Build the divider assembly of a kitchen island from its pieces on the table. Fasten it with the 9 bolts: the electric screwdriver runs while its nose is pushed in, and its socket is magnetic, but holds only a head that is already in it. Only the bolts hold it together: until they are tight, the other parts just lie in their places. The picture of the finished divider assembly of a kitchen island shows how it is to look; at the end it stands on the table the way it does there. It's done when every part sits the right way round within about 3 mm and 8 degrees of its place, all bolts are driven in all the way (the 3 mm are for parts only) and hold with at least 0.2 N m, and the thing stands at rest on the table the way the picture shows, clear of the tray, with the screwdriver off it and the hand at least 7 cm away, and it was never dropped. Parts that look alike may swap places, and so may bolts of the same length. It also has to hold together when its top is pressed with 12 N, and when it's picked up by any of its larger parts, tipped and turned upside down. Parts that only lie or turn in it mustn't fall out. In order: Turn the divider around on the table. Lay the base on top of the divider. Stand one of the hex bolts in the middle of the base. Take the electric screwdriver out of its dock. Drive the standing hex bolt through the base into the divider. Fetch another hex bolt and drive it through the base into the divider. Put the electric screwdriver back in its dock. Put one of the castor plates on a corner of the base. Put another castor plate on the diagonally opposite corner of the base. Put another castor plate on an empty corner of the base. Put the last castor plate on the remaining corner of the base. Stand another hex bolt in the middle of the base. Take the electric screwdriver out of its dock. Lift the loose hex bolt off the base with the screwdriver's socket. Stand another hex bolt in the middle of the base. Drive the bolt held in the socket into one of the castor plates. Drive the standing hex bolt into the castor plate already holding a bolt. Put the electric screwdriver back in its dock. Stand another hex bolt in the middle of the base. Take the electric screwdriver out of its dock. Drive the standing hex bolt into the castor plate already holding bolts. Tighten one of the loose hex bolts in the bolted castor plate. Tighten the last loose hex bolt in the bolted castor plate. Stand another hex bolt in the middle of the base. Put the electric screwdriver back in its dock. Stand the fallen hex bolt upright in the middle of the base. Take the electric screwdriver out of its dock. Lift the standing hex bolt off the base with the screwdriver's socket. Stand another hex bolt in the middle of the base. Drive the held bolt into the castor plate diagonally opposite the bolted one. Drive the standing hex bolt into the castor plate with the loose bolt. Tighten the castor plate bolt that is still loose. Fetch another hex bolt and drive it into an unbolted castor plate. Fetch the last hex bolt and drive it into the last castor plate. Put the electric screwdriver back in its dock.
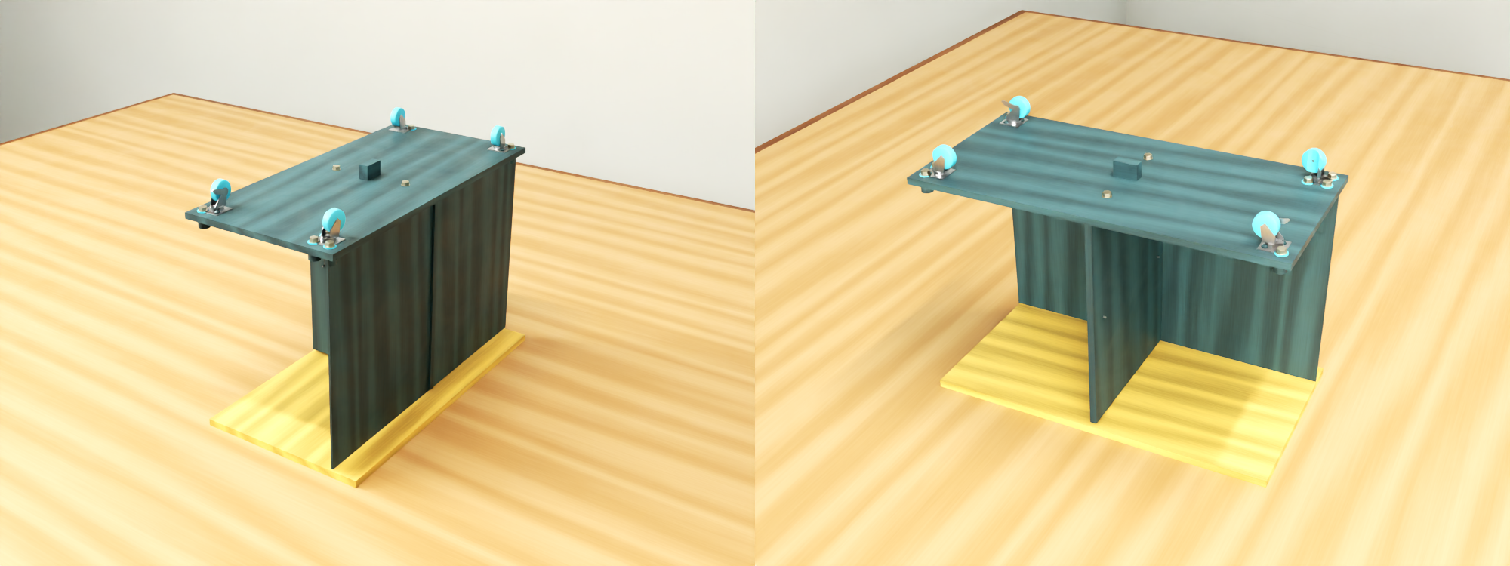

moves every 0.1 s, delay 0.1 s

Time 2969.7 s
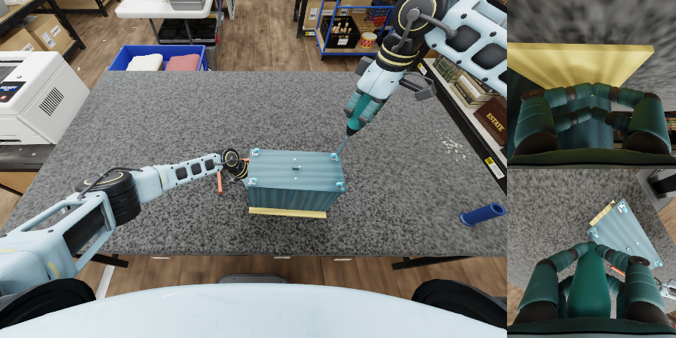C558 R561586342504600498429501429008t521489628i519513629m481507628r481491628e609546283 L515670336567574497505500600000t519507608i519495607m481494608r481506608e428591290 E500558

hold
hold
R499498499
hold
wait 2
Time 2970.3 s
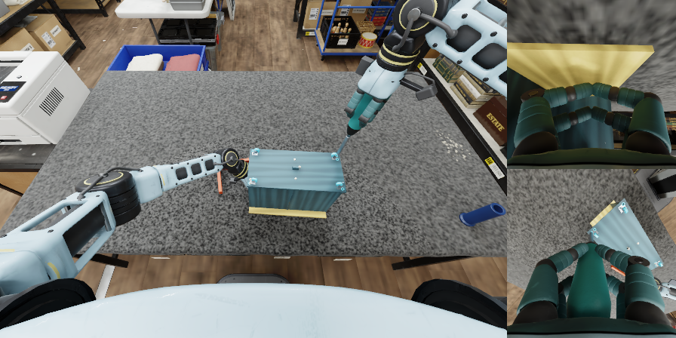C558 R562586342504600498429501429008t521489628i519513629m481507628r481491628e609546283 L515670336567574497505500600000t519507608i519495607m481494608r481506608e428591290 E500558

R498498498
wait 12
R499499499
R499500499
hold
hold
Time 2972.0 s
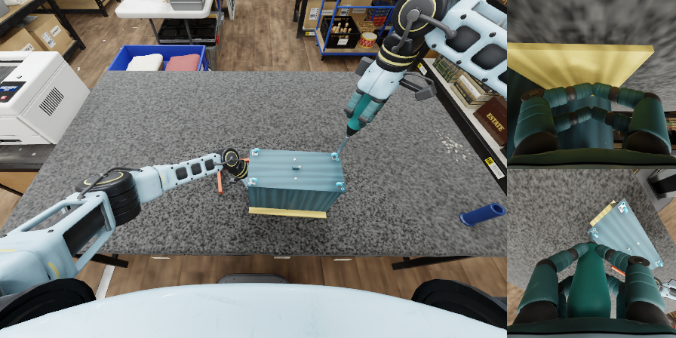C558 R562586342504600498429502429008t521489628i519513629m481507628r481491628e609546283 L515670336567574497505500600000t519507608i519495607m481494608r481506608e428591290 E500558

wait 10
R499499498
hold
R499500498
hold
hold
